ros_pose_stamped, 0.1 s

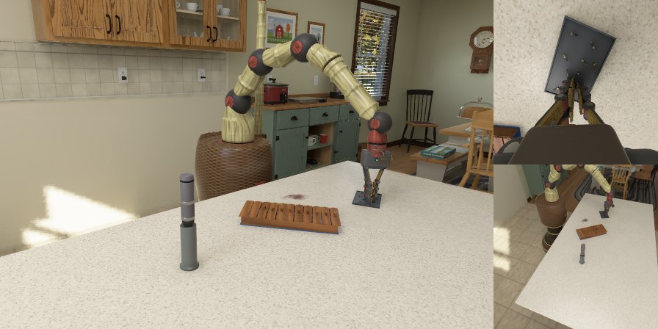R 716 73 24, 1 0 -100, 66 75 0, 6. Base. Camera 1307 -1064 474, -72 64 -27, 66 75 2
pose: {position: {x: 0.7159, y: 0.0727, z: 0.0239}, orientation: {x: 0.354, y: 0.935, z: 0.000, w: 0.003}}
gripper: {position: 0.0057}
base: {forward: 0.0000, left: 0.0000, turn_left: 0.000}

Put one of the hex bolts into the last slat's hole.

pose: {position: {x: 0.7150, y: 0.0728, z: 0.0218}, orientation: {x: 0.354, y: 0.935, z: 0.000, w: 0.002}}
gripper: {position: 0.0031}
